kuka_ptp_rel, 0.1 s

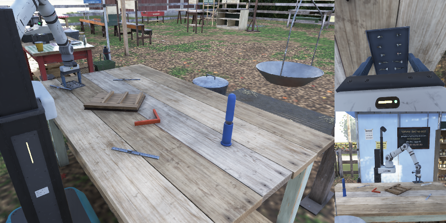R joints 39 54 96 1 29 127, 500 -355 73, 1 0 -100, -23 97 0, 96. Torso joints 585. Base. Camera -1060 9 578, 73 -53 -44, -59 -81 0

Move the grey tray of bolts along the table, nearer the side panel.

PTP_REL {A1 -0.46, A2 -0.66, A3 2.01, A4 -0.05, A5 -1.41, A6 1.81}
GRIP(85.9)
